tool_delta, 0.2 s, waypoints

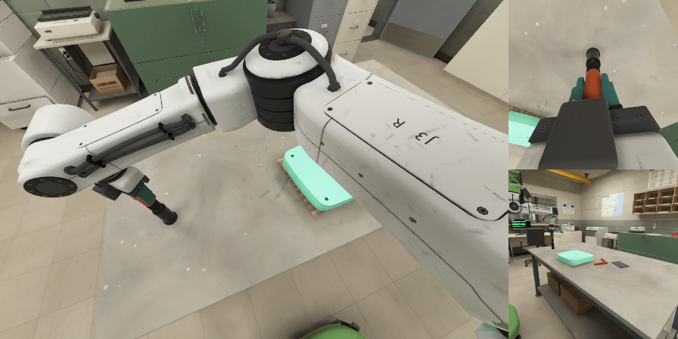R -294 420 197, 0 100 0, -94 0 33, 30. Base. Head -20 56. Camera 1361, 0 83 56, 100 0 0

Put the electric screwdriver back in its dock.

R500501499500500500471 B500500500
